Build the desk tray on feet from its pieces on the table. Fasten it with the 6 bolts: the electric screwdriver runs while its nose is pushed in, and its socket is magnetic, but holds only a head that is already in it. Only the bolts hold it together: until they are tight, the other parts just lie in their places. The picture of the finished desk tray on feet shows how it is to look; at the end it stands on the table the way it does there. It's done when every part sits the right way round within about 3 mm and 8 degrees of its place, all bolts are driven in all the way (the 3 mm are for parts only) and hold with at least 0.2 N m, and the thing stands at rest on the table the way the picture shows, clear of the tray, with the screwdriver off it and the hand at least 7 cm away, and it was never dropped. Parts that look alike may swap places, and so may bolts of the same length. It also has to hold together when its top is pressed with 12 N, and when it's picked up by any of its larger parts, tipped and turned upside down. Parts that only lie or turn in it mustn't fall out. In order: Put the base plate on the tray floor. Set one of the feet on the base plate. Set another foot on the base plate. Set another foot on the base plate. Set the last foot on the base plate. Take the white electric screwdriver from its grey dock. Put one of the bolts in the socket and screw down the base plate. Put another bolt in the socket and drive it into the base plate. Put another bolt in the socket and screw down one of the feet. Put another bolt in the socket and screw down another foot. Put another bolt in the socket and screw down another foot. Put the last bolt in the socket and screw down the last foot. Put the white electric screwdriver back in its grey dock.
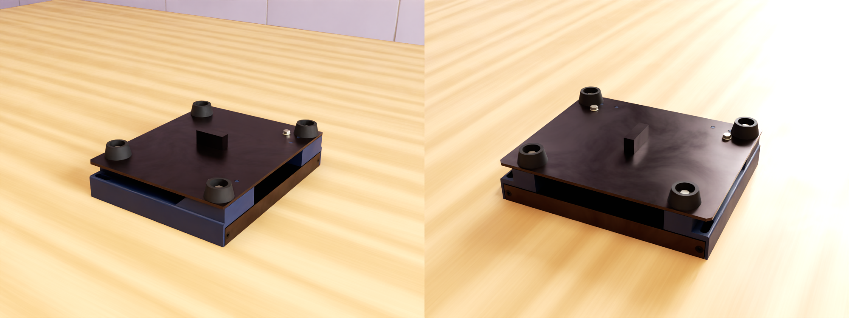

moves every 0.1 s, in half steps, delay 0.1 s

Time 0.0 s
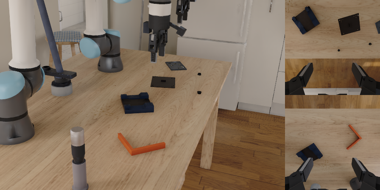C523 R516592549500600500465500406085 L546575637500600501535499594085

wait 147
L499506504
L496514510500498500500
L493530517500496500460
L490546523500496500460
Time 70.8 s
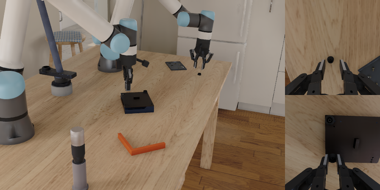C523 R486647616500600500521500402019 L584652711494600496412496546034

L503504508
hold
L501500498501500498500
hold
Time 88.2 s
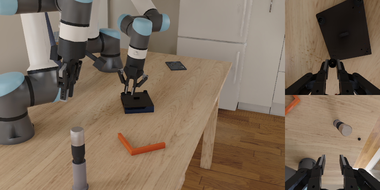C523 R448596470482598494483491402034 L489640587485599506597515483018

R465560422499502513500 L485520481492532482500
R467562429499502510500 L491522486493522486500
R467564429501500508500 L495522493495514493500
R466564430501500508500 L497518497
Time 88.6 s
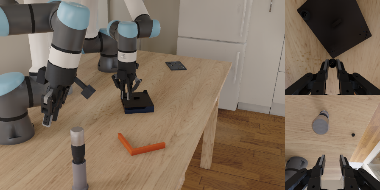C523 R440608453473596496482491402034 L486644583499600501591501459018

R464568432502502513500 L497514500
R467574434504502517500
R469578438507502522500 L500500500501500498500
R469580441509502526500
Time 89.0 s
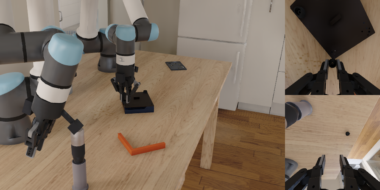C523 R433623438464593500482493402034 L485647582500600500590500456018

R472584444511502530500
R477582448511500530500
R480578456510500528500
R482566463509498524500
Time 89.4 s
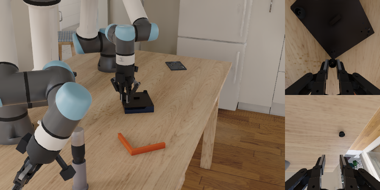C523 R427640426445583508481497402034 L485647582501600501590500456018

R487548473505498518500
R492530482502498513500
R498514490
hold
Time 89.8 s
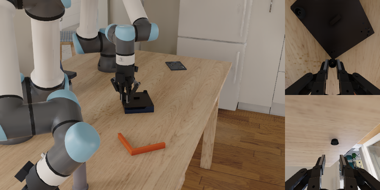C523 R424651420434574512482500402034 L485647582501600501590500456018

R500500500
hold
hold
hold
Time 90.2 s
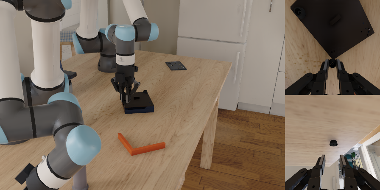C523 R424651420434574511482499402034 L485647582501600501590500456018

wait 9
R498506499 L502504507
R498516499 L508512521
R500524497 L510518525
R500524497 L505518518499500502500
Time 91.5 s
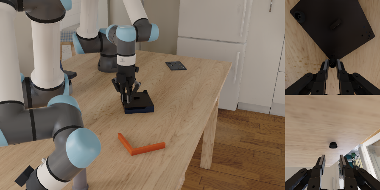C523 R423654420434574512482499402034 L487649585501600501590500456018

R500522497 L502514510
R498520499500500500500
R500514500
hold
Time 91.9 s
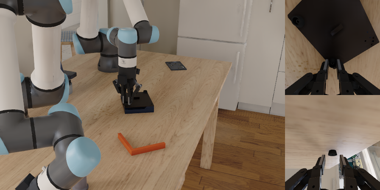C523 R423659419434574512482500402034 L487651587500600500590500456018

R500500500500500500466
hold
hold
hold
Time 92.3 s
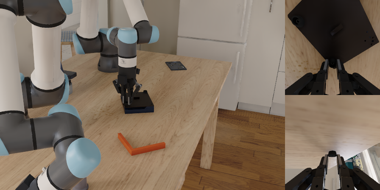C523 R423659419434574512482500402020 L487651587500600500590500456018

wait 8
L500504500
L500506500
L500508500
L500508500
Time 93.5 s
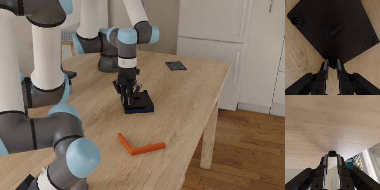C523 R423659419434574512482500402020 L487652587500600500590500456018

hold
L500506500
hold
hold
L499506502
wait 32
L499506502500500500516
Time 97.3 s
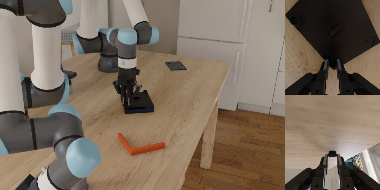C523 R423659419434574512482500402020 L487652587500600500590500456018

hold
hold
hold
R500496500 L500496500
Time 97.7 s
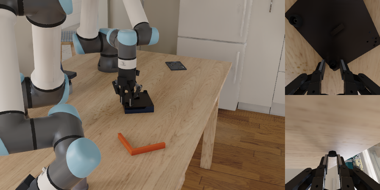C523 R423659419434574512482500402020 L487653587500600500590500456034

R500486500 L500490500
R503472505503498500500 L502478501
R508456515508496497500 L502468501499502502500
R512442526512494495500 L503458500492502506505
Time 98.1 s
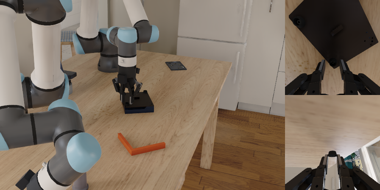C523 R424654420434574512483501401020 L487650587500600500590500456034

R517430539521492494500 L506450502485504511500
R520426550528490492500 L507448504477506514500
R525424559532488491500 L509448505469508518497
R528422565533488489500 L510448506462510520500
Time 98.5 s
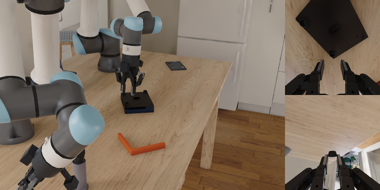C523 R428639429437575519491518402020 L488639588491599486588501453039

R527424566533488489500 L510450506459512517500
R527424569536488489500 L512450505457512513500
R530426569536490489500 L510450506455512509500
R530426569533490489500 L512448508454514507500
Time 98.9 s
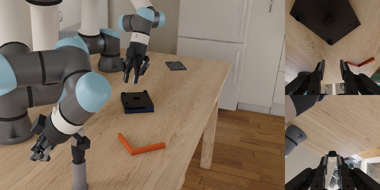C523 R434622444441574531504541409020 L491628589479588458584494446036

R530426569533490489500 L513448506452514503500
R529424570535490488500 L513448506453514499500
R529424570535492488500 L512448505453512496500
R529428570533492489500 L510458501457512494500
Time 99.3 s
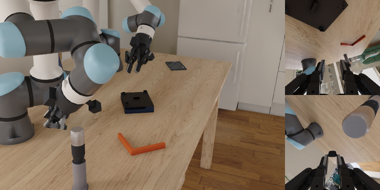C523 R440606459444571543516560422020 L493616591473569433578475443036

R527436572536492489500 L507472492466510494500
R530452575537492488500 L500488484474506496500
R533474577537494488500 L494502476484504497500
R538494584539494486500 L493510475493502499500
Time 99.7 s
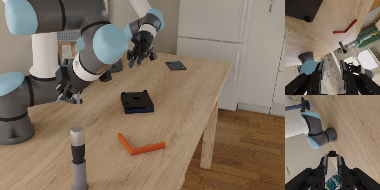C523 R447594476447563556528576441020 L494611589471553420573458446036

R540512588540494485500 L492510479
R540524591540496485500 L495508488497500500500
R539528592540498485500
R539528592540500485500 L500502500
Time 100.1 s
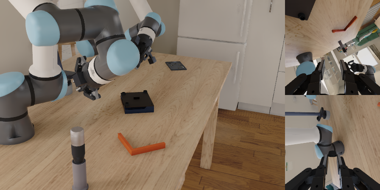C523 R455597495450550570539586466020 L493613585471551419572457446036

R540526594539500486500
R539524592535502488500
R539524595535504488500
R537524594533506489500
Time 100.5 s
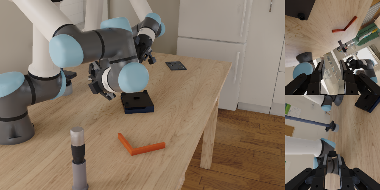C523 R464602516453534582547588491020 L493613585471551419572456446036

R539526592533506489500
R540528594530508489500
R539530592528510492500
R539530595525510493500
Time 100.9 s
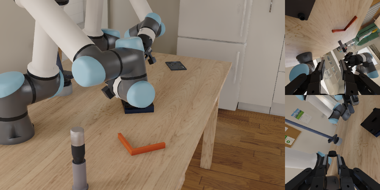C523 R472607537458516589554584510020 L493613585471551419572456446036

R539528595525512493500
R542528595524514494500
R542530592520514496500
R540530585517514496500
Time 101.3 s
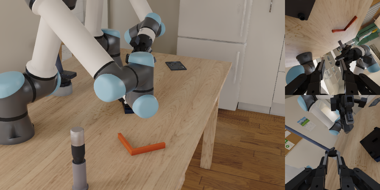C523 R481614557465501594559578521020 L493613585471551419572456446036

R536526574515512498500
R528522559511510499500
R520516541506508500500
R511510521503506500500
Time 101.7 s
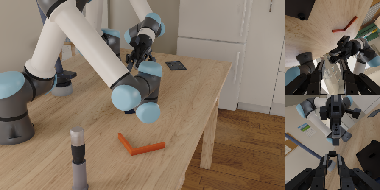C523 R488618572472493596562575524020 L493613585471551419572456446036

R503504508
hold
hold
hold
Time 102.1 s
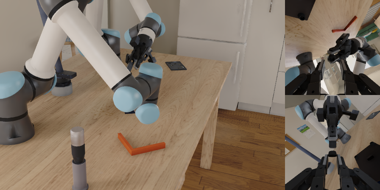C523 R489619574474492596562575523020 L493613585471551419572456446036

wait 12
L498504493
L493508486
L490512484
L493510483
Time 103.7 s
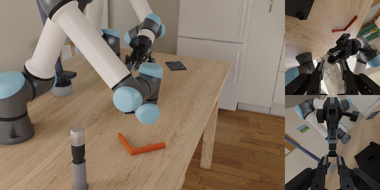C523 R489619574474492596562575523020 L492614583471551419572456446036

L495510485
L495508488
L497504492
R502500501 L500502497500500500464
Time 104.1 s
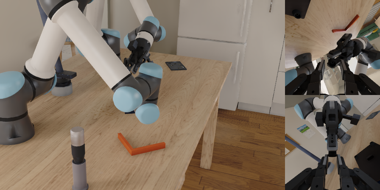C523 R489619574474492596562575523020 L490616580471551419572456446036

hold
R500500500 L500500500
hold
hold
hold
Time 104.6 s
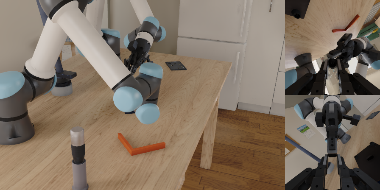C523 R489619574474492596562575523020 L490616580471551419572456446019

hold
hold
hold
hold
R500500500500500500516
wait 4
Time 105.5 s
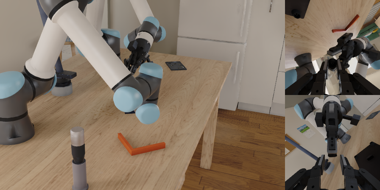C523 R489619574474492596562575523037 L490616580471551419572456446019

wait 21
R498502496 L500498503
R496504486498500499500 L503498505502500501500
R492502472495500496536 L509500511507496504500
R487500454491498495500 L512504513514492505500
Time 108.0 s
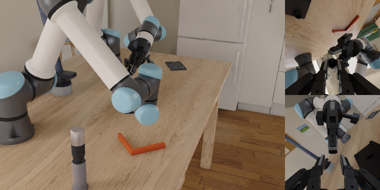C523 R488620572474493596563575523038 L491616580471552420573458446019

R482496436485496492500 L516512512524488505500
R479492421479496490500 L522522508533484508500
R476488412474496488500 L523532507540482509500
R474484408469496486500 L526536504544480507500
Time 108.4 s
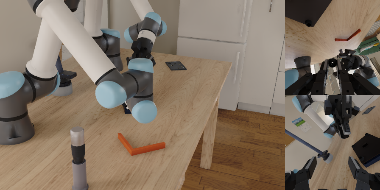C523 R484619557472506596567573515073 L495620583475565428580473447019

R475482407467498489500 L529538504547478504500
R473482407465500491500 L529538504547476501500
R471482406463502491500 L529538504545478497500
R472484404460504494500 L528540501545480497500
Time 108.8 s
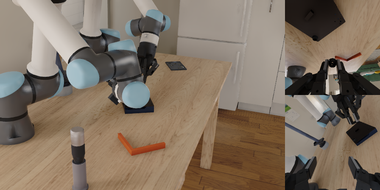C523 R478615536474532591573569497073 L501628584482585451589493455019

R474484403459506496500 L527538500545480494500
R474484403456508496500 L527538502545480491500
R474486405454512497500 L527538502540482487500
R477486405456514499500 L524540500537484488500
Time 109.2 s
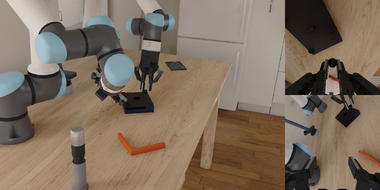C523 R472612515481559578574561471073 L508637584491598480595502468019

R478484406455516500500 L520538499529488488500
R475482407453518502500 L514536499521492492500
R474480405452522500500 L508530499514496493500
R477482405452524500500 L503522500
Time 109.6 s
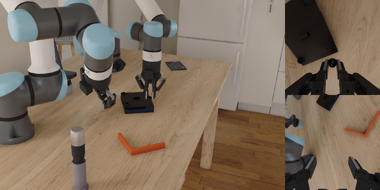C523 R467608494490582556567547443073 L512645584499600499597501476019

R478484404452526503500 L500514500
R478486404452530503500
R477488405453530502500
R476492412456530502500
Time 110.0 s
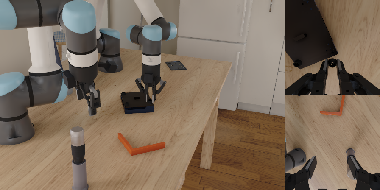C523 R462605473498596526552523418073 L512647584500600501597500476019

R481502428462528501500
R488510447470520501500
R492518467480512501500
R495518482489506501500
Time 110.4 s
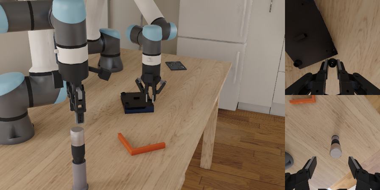C523 R458606458500600503536503407073 L512647584500600500597500476019

R498514493
hold
hold
hold
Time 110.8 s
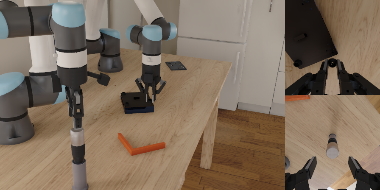C523 R457608457500600500534500406073 L512647584500600500597500476019

hold
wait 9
R500506500500502500500 L500504506
R500518500 L505512518
R503528500 L509518524
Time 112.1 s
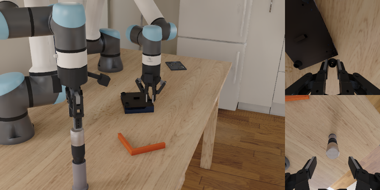C523 R457609457500600500533500406073 L512648585500600501597500476019

R503530500 L507518517
R502532501 L502514510501500498500
R500530500
R500528500 L500502500
